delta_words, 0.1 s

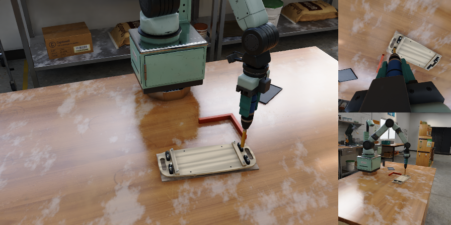R 238 597 832, 0 100 0, -68 0 -73, 37. Camera 1541, 0 59 81, 100 0 0

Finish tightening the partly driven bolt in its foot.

R right 0 cw 9 close 10
